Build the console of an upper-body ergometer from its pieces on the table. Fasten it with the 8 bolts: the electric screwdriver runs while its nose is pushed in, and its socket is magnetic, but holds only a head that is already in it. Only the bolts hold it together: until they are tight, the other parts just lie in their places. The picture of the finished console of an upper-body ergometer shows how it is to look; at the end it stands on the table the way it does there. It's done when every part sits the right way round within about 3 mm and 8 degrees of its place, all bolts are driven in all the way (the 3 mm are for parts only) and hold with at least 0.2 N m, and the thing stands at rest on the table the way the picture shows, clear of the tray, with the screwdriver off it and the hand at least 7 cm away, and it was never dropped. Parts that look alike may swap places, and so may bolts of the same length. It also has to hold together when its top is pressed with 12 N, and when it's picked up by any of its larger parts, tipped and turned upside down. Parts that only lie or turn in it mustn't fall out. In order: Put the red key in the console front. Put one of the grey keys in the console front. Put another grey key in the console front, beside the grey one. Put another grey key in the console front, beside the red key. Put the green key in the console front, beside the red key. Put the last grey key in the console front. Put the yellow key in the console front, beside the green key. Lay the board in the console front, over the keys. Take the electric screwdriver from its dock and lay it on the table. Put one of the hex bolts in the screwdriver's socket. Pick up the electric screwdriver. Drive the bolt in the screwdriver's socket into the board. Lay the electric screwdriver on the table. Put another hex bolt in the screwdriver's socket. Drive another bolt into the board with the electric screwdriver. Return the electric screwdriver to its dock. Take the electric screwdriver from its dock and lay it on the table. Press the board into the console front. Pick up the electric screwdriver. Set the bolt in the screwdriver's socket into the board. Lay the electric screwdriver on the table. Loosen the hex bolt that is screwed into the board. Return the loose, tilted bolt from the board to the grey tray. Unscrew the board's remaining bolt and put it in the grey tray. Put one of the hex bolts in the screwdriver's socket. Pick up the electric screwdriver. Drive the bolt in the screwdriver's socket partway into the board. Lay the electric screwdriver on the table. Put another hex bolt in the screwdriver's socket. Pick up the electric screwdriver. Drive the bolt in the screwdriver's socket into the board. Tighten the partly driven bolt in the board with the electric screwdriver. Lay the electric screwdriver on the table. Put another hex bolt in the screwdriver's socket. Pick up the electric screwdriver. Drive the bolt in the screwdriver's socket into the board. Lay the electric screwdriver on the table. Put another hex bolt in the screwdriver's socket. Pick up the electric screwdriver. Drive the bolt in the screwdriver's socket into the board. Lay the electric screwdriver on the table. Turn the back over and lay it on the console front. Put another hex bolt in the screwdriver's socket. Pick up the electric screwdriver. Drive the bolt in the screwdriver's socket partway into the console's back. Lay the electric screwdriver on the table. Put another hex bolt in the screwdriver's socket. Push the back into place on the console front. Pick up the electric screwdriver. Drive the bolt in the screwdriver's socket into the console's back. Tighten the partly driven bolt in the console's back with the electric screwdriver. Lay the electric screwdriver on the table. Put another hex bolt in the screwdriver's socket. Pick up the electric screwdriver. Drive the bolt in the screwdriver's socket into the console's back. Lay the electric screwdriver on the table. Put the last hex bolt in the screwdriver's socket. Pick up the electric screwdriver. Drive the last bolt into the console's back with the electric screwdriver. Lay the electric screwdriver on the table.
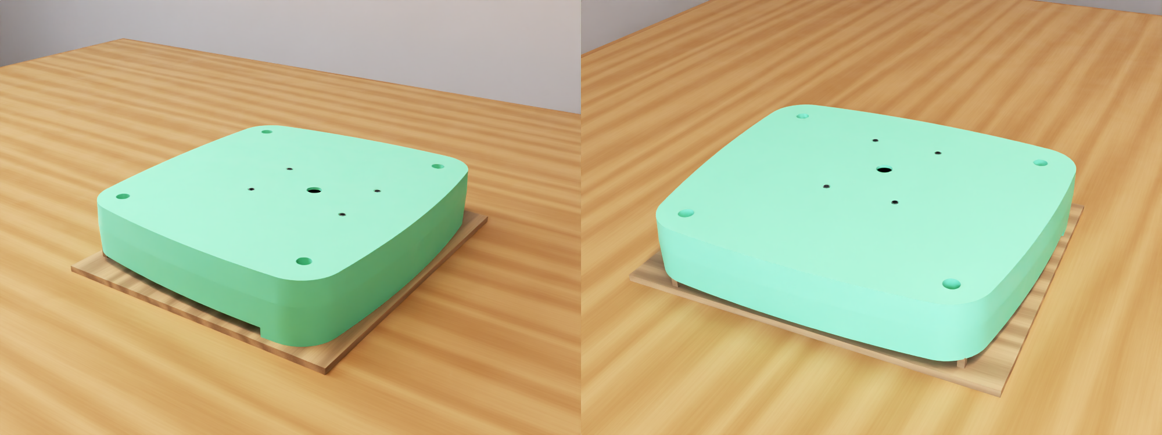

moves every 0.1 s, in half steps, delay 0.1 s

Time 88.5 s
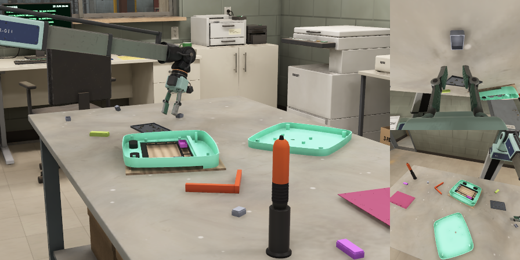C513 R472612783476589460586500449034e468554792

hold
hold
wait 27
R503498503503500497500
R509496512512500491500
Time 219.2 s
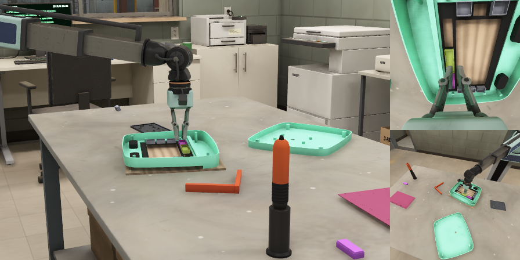C513 R487603660498600497402497482010e462540667

R454502619497464510506
R453506621497462510500
R453506621498460511500
R454504623498462511500
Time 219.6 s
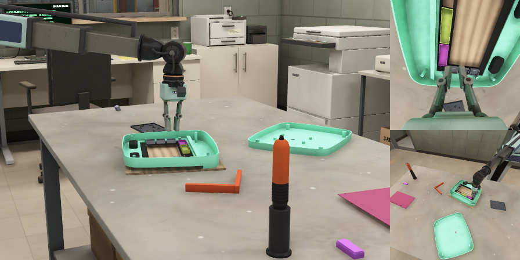C513 R480602679494600494408492462016e457539685

R454502623500462511504
R454502623500462511500
R456502623501462513500
R456502623501462513500
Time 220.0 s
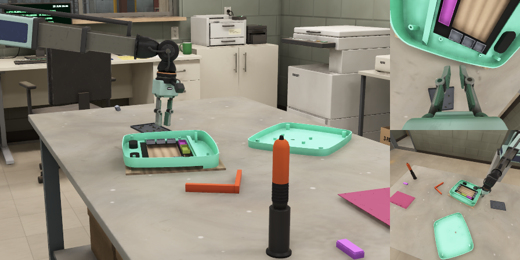C513 R472602698490599492418487444020e451540705

R456502623503462512504
R456504623503462512500
R456506623503462514500
R454506623503464514500
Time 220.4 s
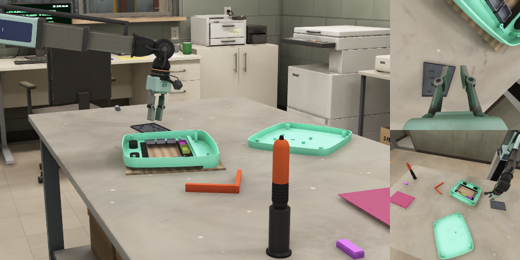C513 R463603722485598488437481425024e447540725

R451504622503464514504
R450502620505464513500
R452502620506462515500
R455504621506462515500
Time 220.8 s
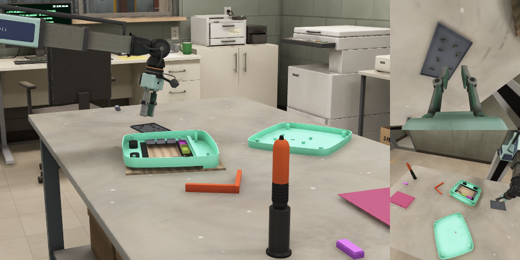C513 R455604744480597486456478413028e442542744

R454506623506464515504
R454504625506464515500
R453502626506464515500
R453502626506464515500
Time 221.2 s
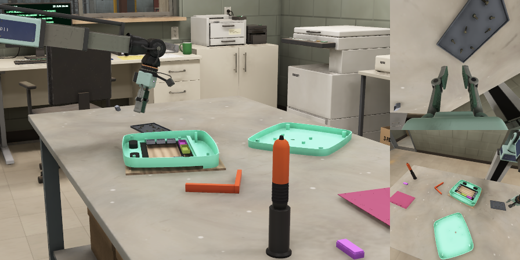C513 R446604765475595484479478405032e438543764

R450502625508464516504
R452504624508464516500
R455502621508466516500
R456502623508466516500
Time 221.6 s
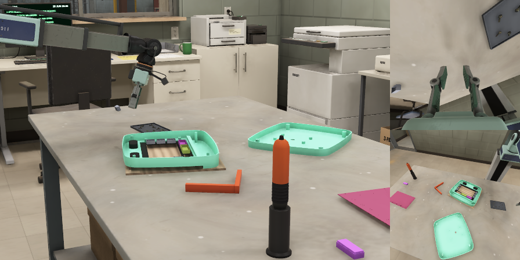C513 R437605787470594481503481402036e433545784

R454502625510466515505
R453502626511464517500
R451504627511466517500
R452506624509466518500
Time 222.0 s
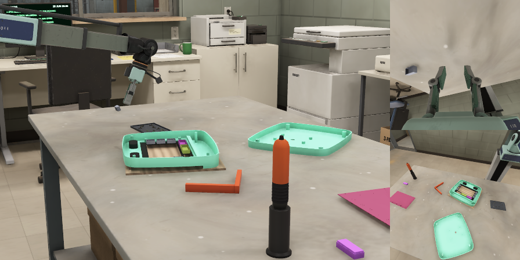C513 R429605808466592479525487404041e429546805

R454508619511468517500
R464506600510472513500
R474504577509480512505
R484502547505488507500
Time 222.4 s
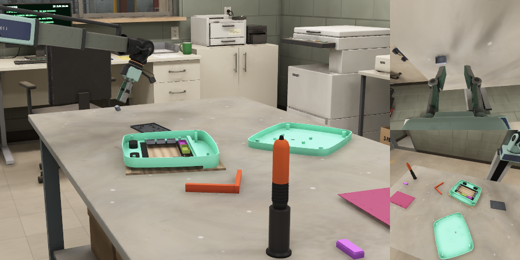C513 R420606829462589477544496410041e426548824

R492502524
hold
R500500500500500500497
hold
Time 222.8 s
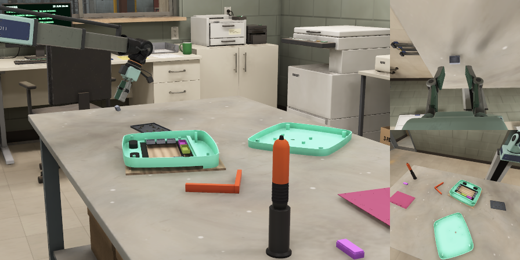C513 R418606835460589477549499413046e425549830

hold
hold
hold
hold
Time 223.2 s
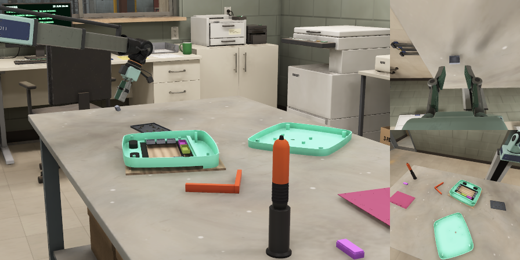C513 R418606834460589477549499413043e425549830

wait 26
R500506500
R498518501501498502500
R498530501
R496536501
R497538499
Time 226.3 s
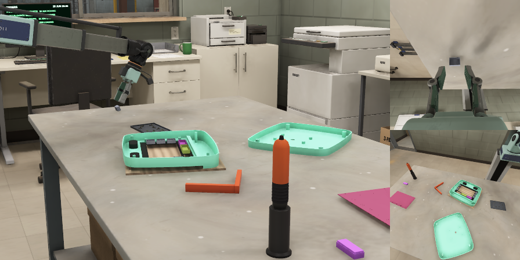C513 R418608835460589477550499413043e425551830

R497534499
R499526498500500500460
R500514500500500500460
R500506500500500500460
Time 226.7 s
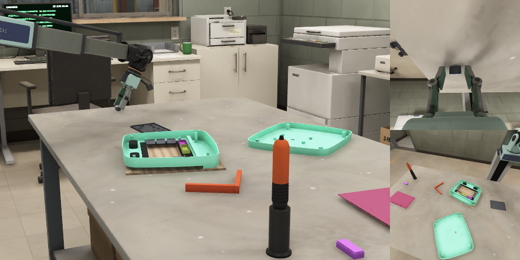C513 R417614834460588476550500413043e425557830

R500502500500500500462
hold
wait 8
R500500500501500497500
R497498499509500484500
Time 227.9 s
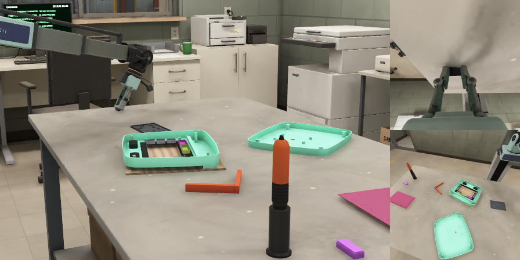C513 R417615834460588476550500413026e425557830

R497494497519500467500
R495492498525500454500
R495492498527498449500
R495492498528498446500
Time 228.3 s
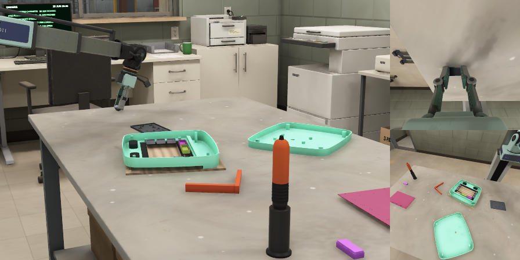C513 R417614834474595484550499413026e416553825

R492492497528498446500
R492496497528500446500
R492498497529500448500
R493500498529498448500
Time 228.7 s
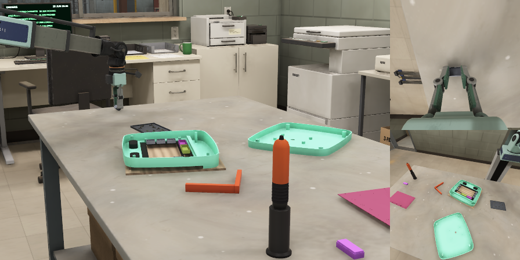C513 R417613834505600501549498413026e398549815

R492502497531498447500
R492504497530498445500
R490504497528500446500
R490506497528500446500
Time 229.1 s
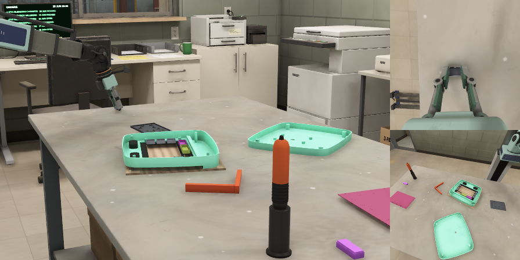C513 R417613834536592518549498413026e381553804

R490508497527498449500
R491506499520498464500
R494504500512498480500
hold
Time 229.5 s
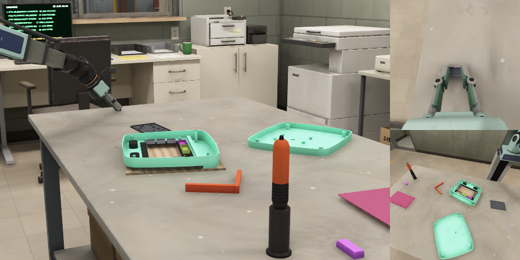C513 R416614833561573531548497412026e367562796

hold
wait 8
R500502500500500500515
R500502500500500500513
hold
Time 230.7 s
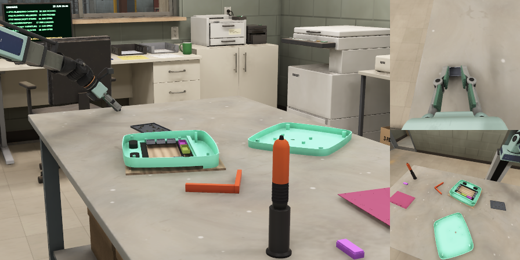C513 R416614834563571532548497412026e365563795

hold
hold
hold
R500492500
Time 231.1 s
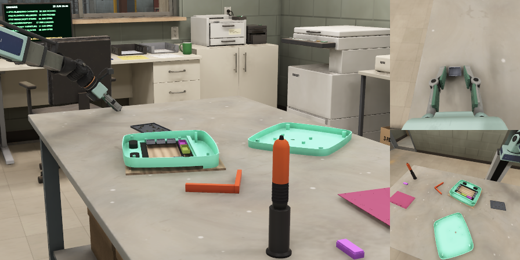C513 R416614833563571532548497412039e365563795

R500476500
R502466499502506506500
R504466500508516514500
R509474501514528525503
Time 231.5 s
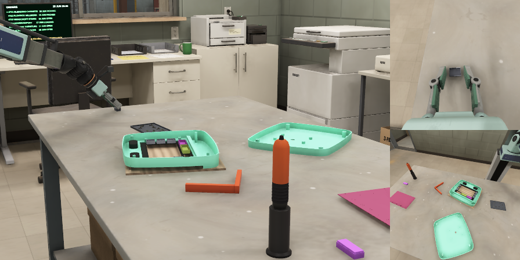C513 R416611833563571532547498412039e365560795

R510484503521538532503
R510492505523544538496
R508496505525548542500
R507498508526550544500
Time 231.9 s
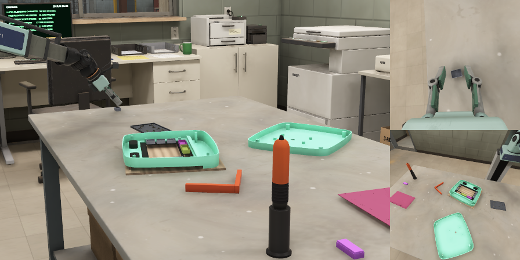C513 R417607834555578528528514405042e370554797

R506498509524548544500
R501500513522548545500
R497500514520546546500
R493502516518546547500
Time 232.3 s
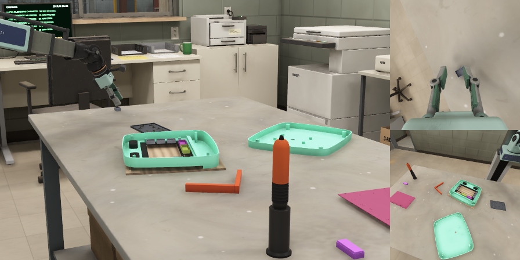C513 R418607835541588526494531405036e378550800

R491502516519546548503
R488502520517546549500
R489500521516544552500
R486500525514542552495
